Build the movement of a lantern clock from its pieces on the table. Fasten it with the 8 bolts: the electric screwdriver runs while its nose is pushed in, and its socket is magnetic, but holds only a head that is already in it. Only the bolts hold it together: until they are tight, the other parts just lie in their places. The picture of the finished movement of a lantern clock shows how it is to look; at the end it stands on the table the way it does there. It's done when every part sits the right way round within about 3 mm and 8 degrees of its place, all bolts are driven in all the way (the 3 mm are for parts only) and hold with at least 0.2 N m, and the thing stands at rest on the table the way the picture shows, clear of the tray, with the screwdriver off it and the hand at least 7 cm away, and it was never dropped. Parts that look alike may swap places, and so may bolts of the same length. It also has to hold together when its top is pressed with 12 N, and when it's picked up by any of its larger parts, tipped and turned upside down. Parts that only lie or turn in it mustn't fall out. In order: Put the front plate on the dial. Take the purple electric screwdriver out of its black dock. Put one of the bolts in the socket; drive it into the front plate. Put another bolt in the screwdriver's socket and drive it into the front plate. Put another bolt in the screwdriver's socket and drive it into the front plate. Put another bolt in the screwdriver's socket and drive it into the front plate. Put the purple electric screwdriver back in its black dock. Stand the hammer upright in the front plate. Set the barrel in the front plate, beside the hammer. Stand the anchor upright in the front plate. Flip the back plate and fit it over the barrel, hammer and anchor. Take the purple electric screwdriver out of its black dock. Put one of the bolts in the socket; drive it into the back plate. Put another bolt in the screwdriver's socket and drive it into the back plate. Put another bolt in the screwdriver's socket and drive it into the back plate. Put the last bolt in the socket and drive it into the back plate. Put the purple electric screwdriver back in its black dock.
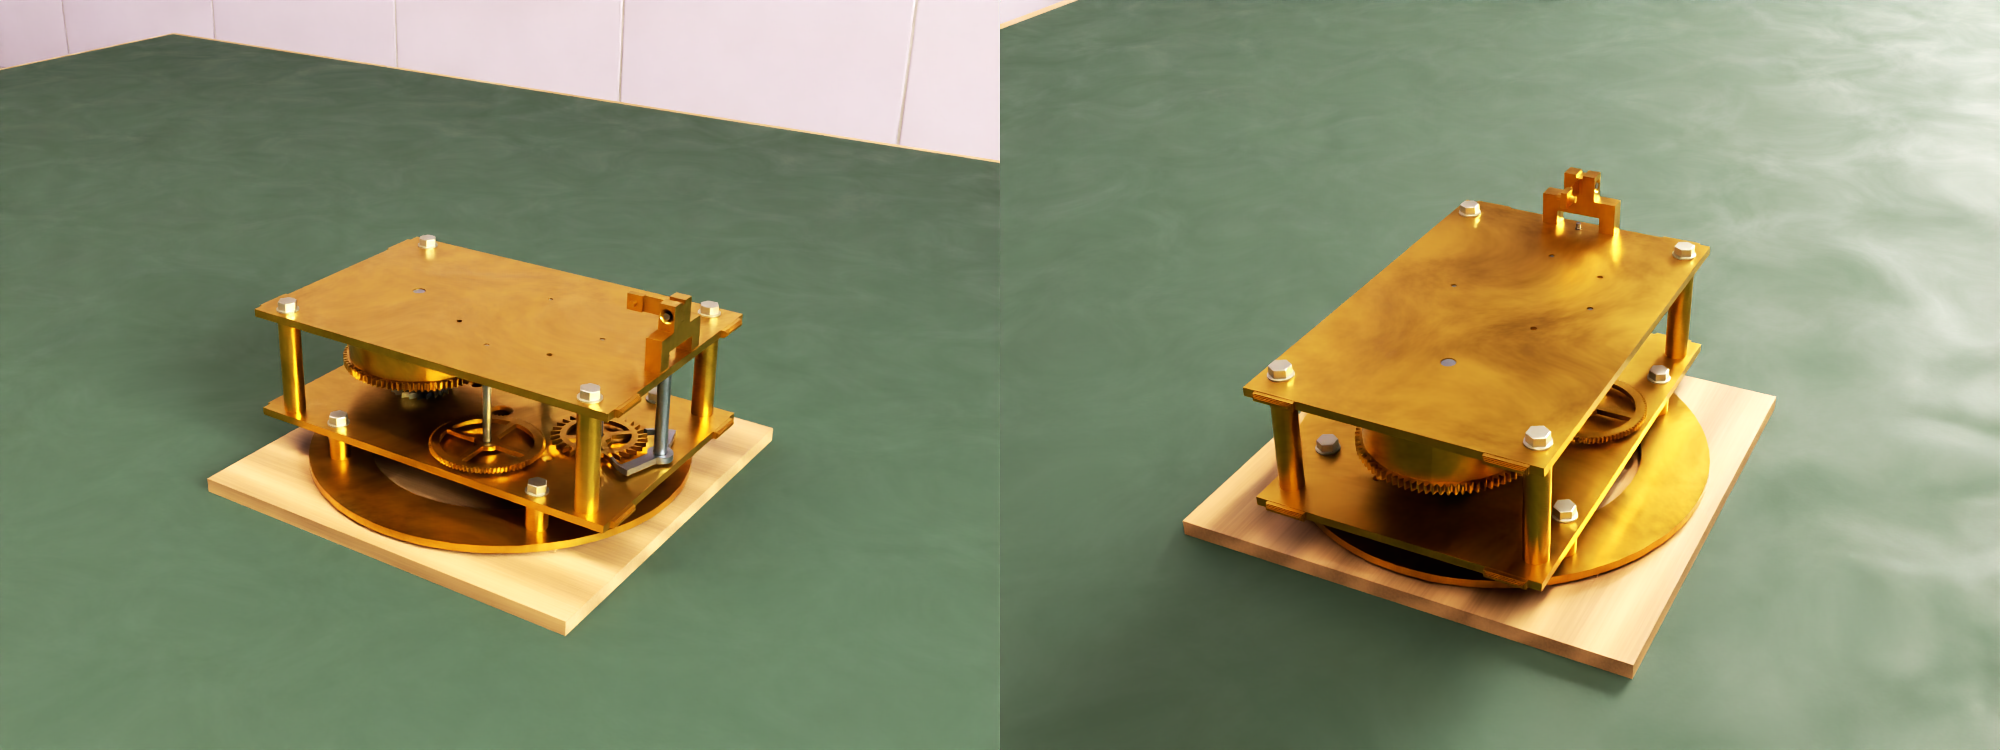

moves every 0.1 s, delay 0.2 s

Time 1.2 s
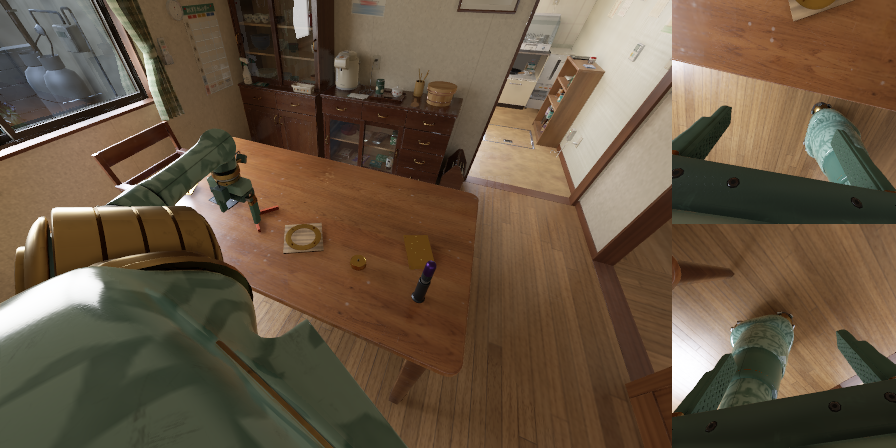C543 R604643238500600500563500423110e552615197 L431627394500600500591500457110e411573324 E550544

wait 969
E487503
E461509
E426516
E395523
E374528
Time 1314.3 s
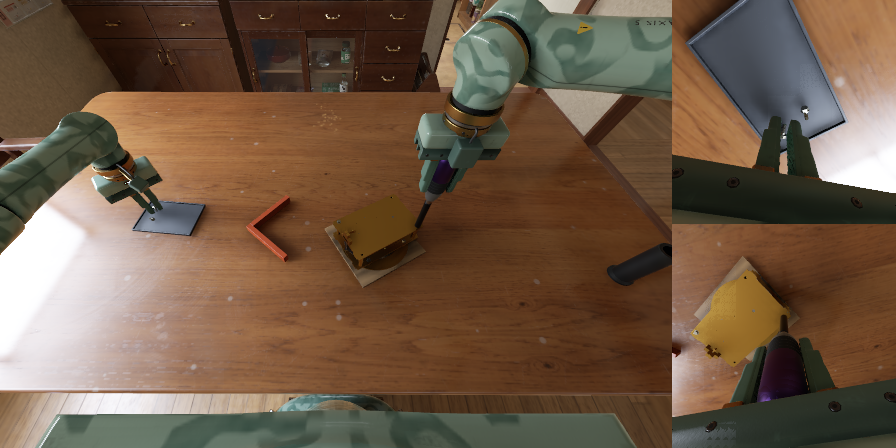C555 R544583329500600500600500499034e607522292 L386629354500600500423499437009e388563282 E500555

R484482500 L500502499500500500491
R475486501 L500501500
R468490501
R466492501 L500498500
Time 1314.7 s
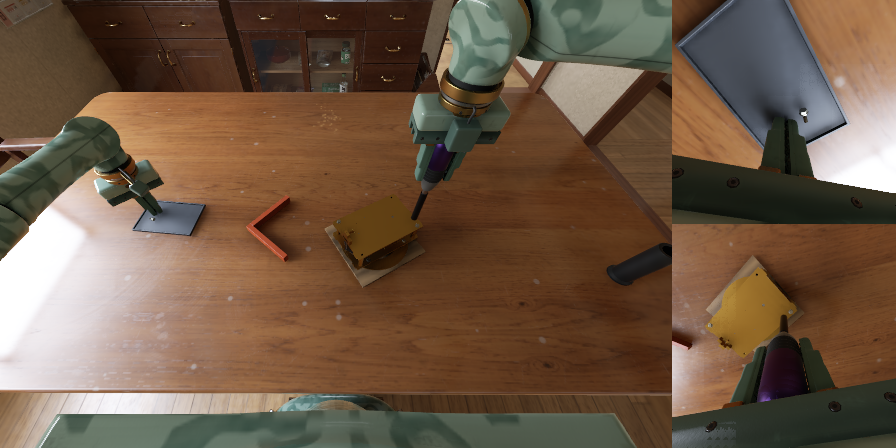C555 R537575329500600500600500499034e601517295 L386631354500600500421499438002e388564283 E500555

R467493500 L500495500
R468493500 L500491499
R468493500 L500489499
R465493499 L500491499
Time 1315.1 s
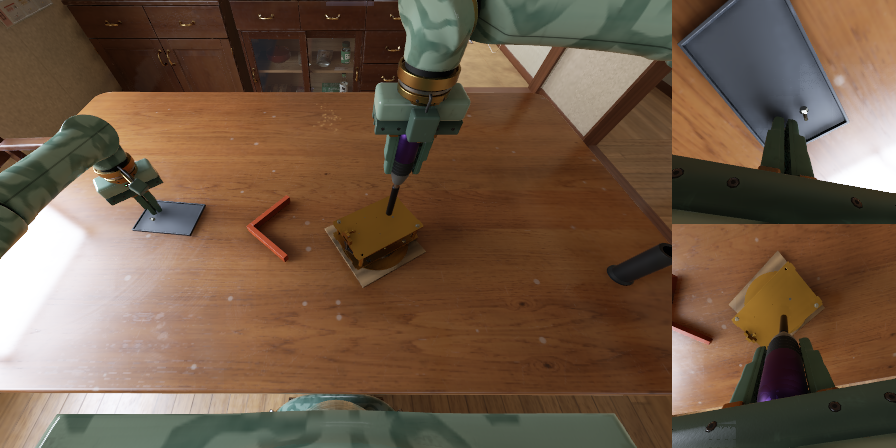C555 R523573330500600500600500499034e590516301 L386629354500600500421499438002e388563282 E500555

R463493499 L501494500
R462493499 L501496500
R463492500e466501507
R465492500
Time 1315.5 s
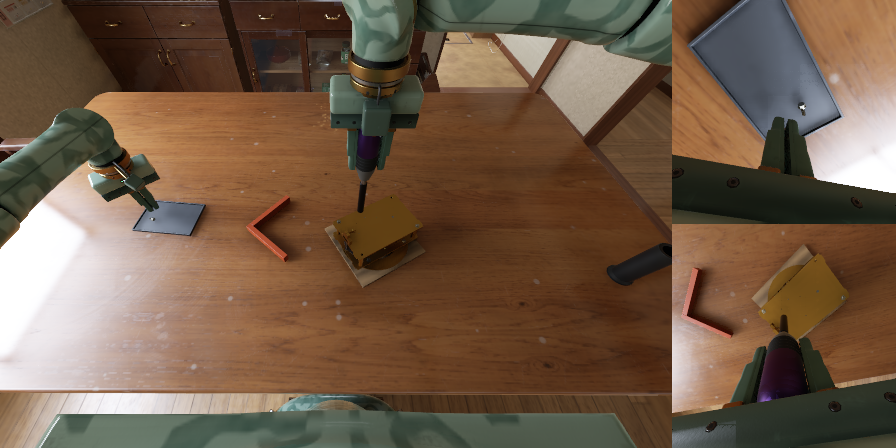C555 R510570330500600500600500499034e580514304 L386626354500600500422499438002e387562282 E500555

R467493500
R470494499
R474494499
R481495500
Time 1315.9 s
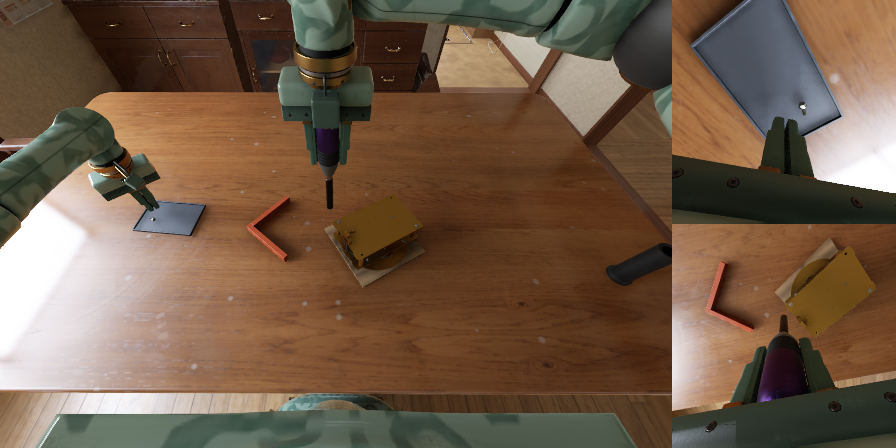C555 R495568330500600500600500499034e566514306 L386627355500600500422499438002e387562283 E500555

R489497500
R495498500
hold
hold
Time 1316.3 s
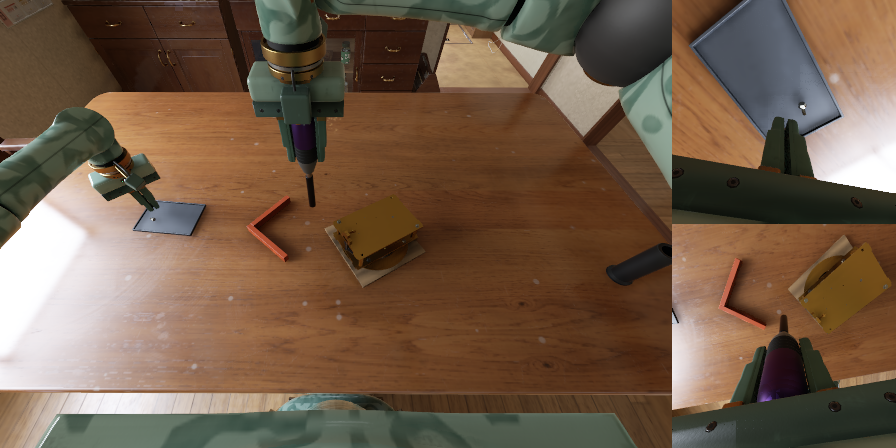C555 R488567330500600500600500499034e557514306 L386627355500600499422499438002e388562283 E500555

hold
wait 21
L504499498500497499500
L508498497500492497500
L515497496500484494500
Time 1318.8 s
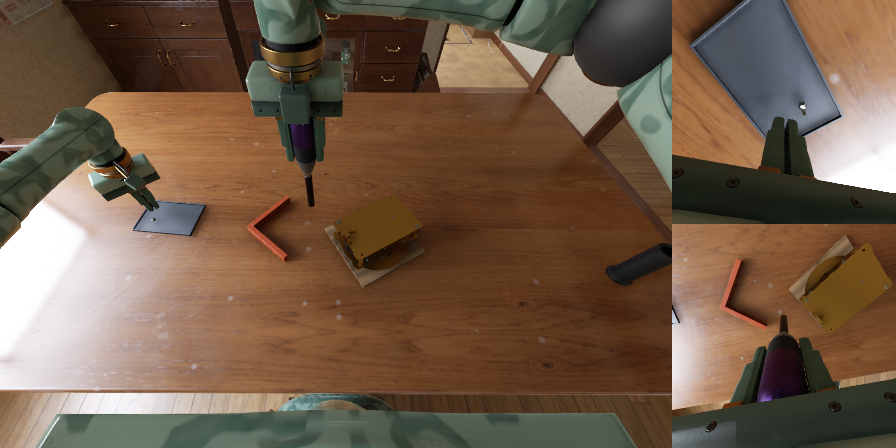C555 R488567331500600500600500499034e557514306 L386627355500600499422500438002e387562283 E500555

L521496495500476492500
L526495494500471490500
L529495494499468488500
L530496495497468487500
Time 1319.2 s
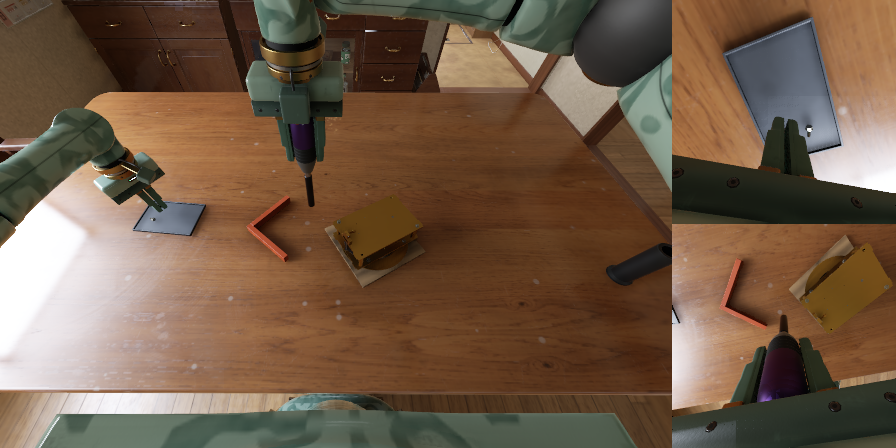C555 R488567331500600500600500499034e557514306 L393625353509600501442506419002e386563280 E500555

L528496495495469487500
L528495494494468487500
L529495493493467486500
L529495493492468486500e493498492
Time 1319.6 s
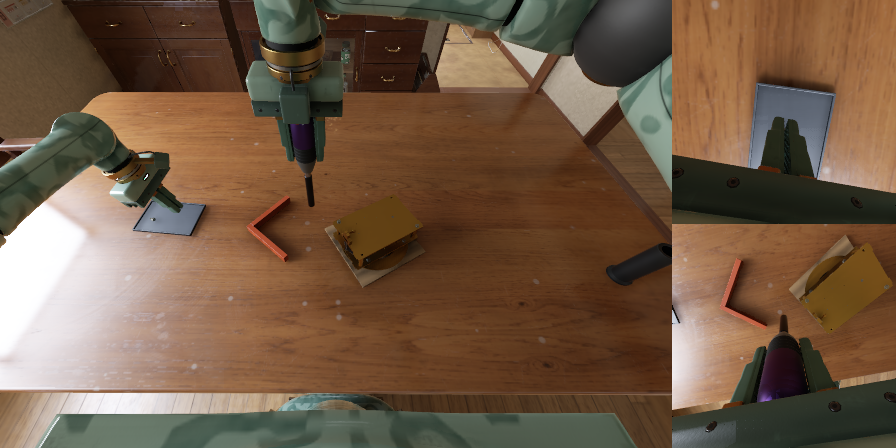C555 R488567331500600500600500499034e557514306 L405624351525597504486508401002e383563277 E500555

L529495493491469486500
L530495493489469485500
L532495493487469485500
L531494494486470485500
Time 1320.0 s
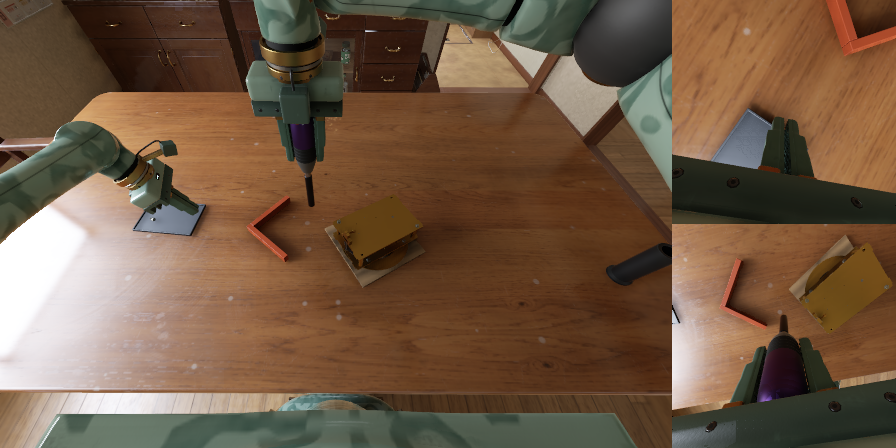C555 R488567331500600500600500499034e557514306 L419622348543590509538491408002e380563272 E500555

L530494494485471484500
L530495493484472484500
L529494493483472484500
L528494493482474484500
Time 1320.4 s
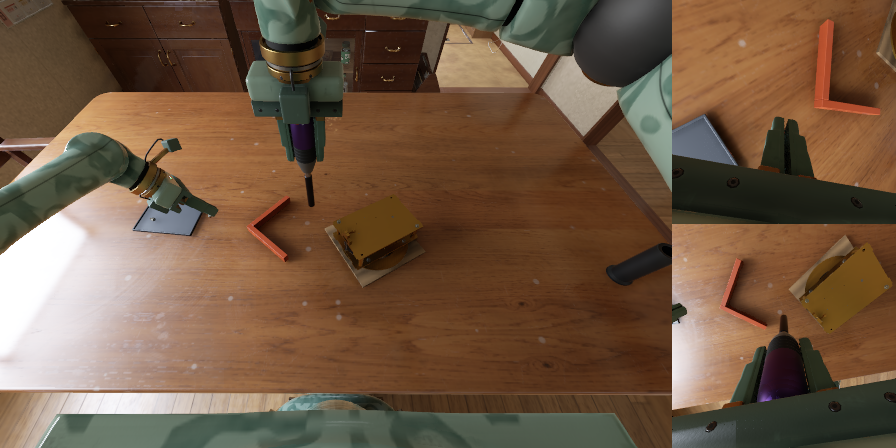C555 R488567331500600500600500499034e557514306 L432620345558581512567461437002e379565270 E500555

L527493493482476484500
L528493493481477484500
L528494492480477484500
L529494493478478483500
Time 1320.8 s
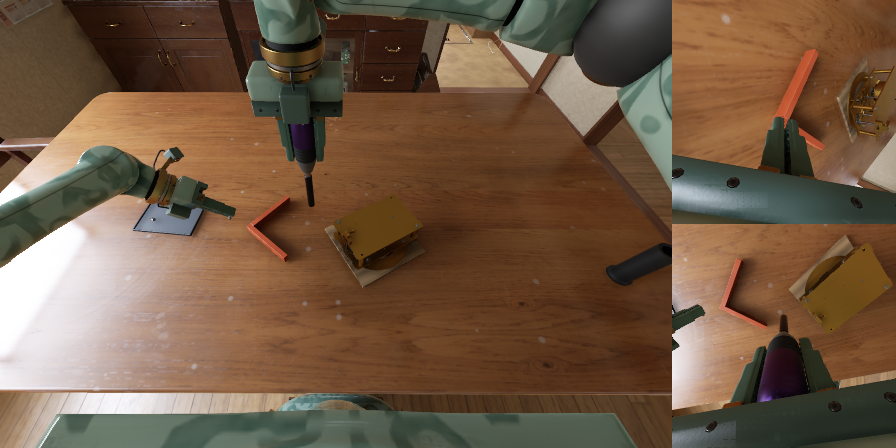C555 R488567331500600500600500499034e557514306 L442618343569571515572436473002e378566269 E500555

L529494494477478483500
L529493494476480483500
L529492494475481482500
L529492494474482482500
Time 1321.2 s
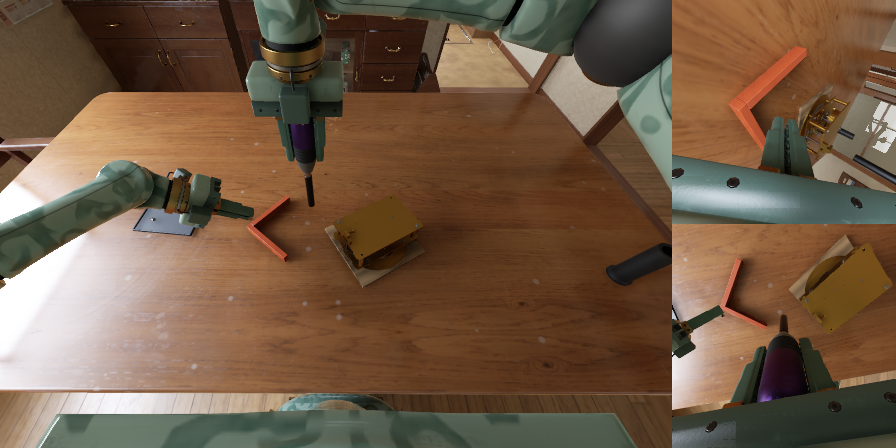C555 R488567331500600500600500499034e557514306 L454616340579559517556419519002e379568268 E500555

L528493493474483482500e503505501
L529493492473485482500
L528493493473486482500
L528493494473488482500
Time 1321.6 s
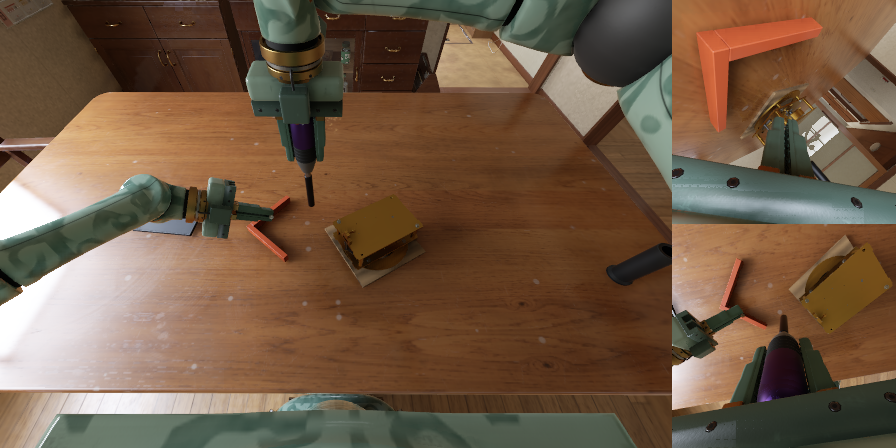C555 R488567331500600500600500499034e557514306 L466613337588544519524425561002e380570268 E500555

L526492494473489483500
L527493493472490483500e512520496
L527493493472491482500e516527492
L525493494473493483500e518527491
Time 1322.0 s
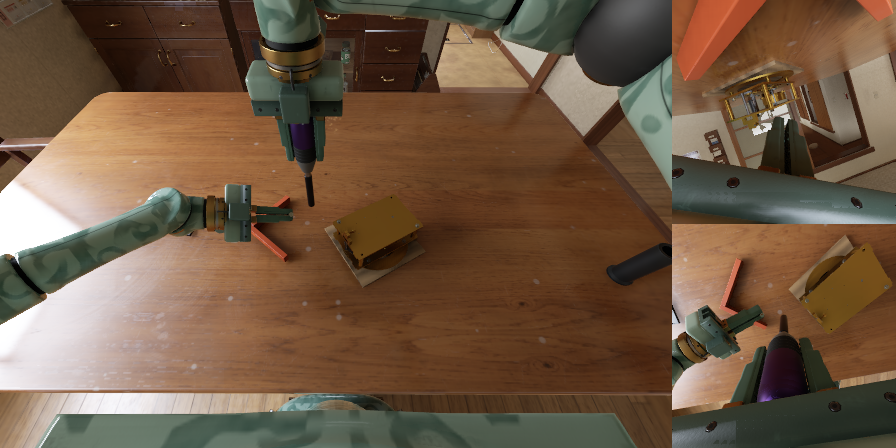C555 R488567331500600500600500499034e557514306 L478610335594529520495453588002e384574269 E500555

L521493495477495485500e517523492
L515495496483496489500
L509498497489497493500e508511495
L504499498495499497500
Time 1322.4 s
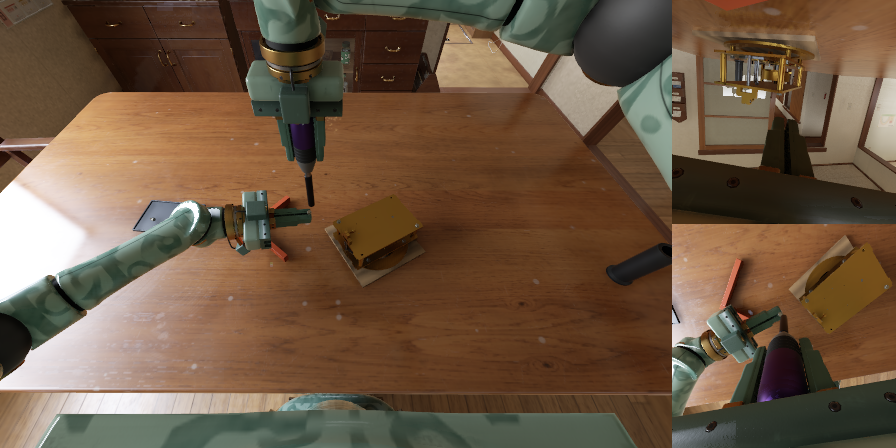C555 R488567331500600500600500499034e557514306 L488607332597513521479494598002e391586265 E500555

hold
hold
hold
hold
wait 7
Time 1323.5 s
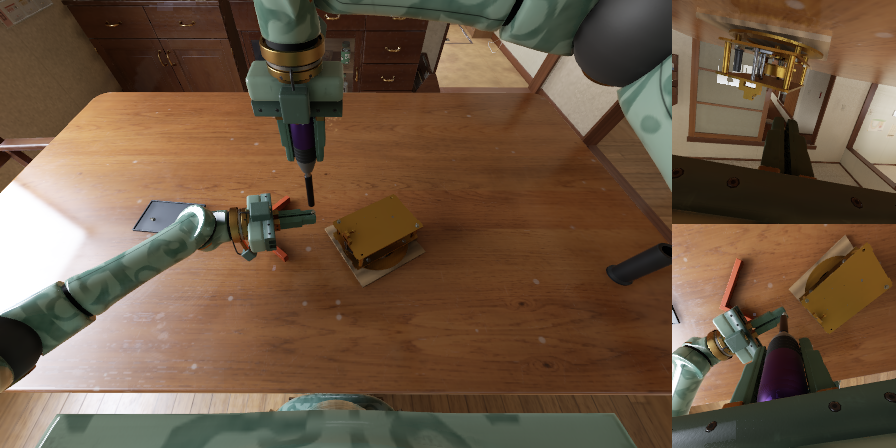C555 R488567331500600500600500499034e557514306 L489607332597512522478499598002e392587264 E500555

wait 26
R501500499
R501503499
R501507500
R501510500
R501510500
R501508499
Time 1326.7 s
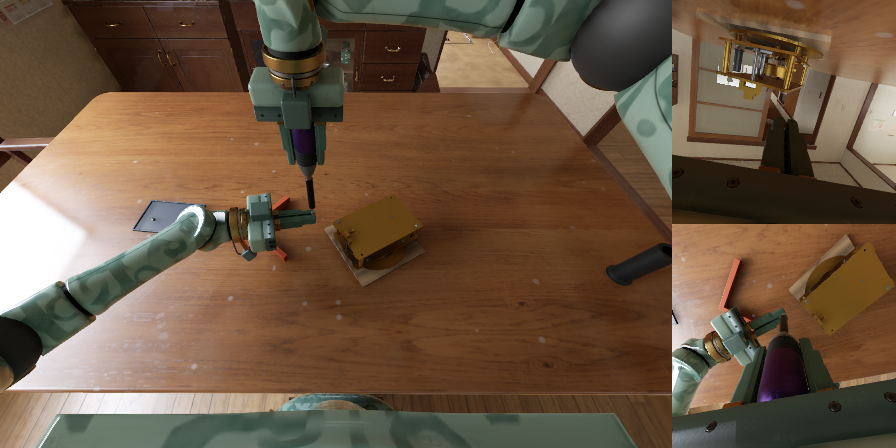C555 R488569331500600500600500499034e557515306 L489607332597512522478499598002e392587264 E500555

R501505499 L500498499
R500504498
R500504499
R500506499 L501498500
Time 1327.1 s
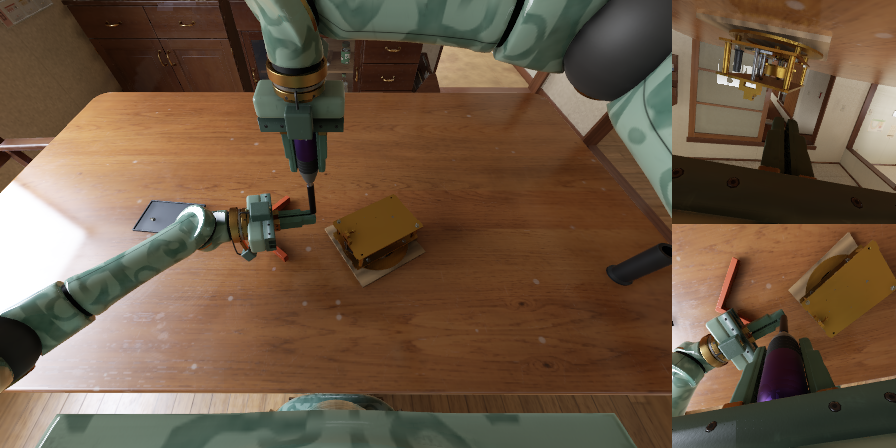C555 R489573331500600500600500499034e558517307 L489607332597512522478499598002e392587264 E500555

R501506499
R501505499
R500504499
R500504499
